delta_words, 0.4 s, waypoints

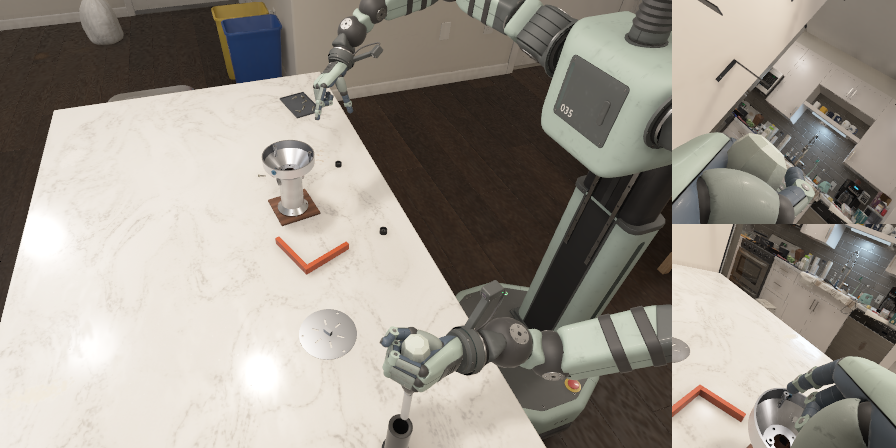R -8 585 975, 13 89 -43, -78 -17 -60, 61, tips 13 -11 103, 13 89 104, 5 37 63, -8 34 55. L 50 531 321, -93 -15 33, 30 17 94, 0, tips 29 -48 89, 17 -31 65, 5 -30 64, -8 -27 61. Base. Camera 1613, 0 70 71, 100 1 0

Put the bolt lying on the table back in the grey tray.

R right 1 up 1 near 2 tipaway 0 open 1t501500500i500500500m500500501r500500500 L right 1 near 2 tipaway 0t499489494i500494478m501494477r500492478 B504481500
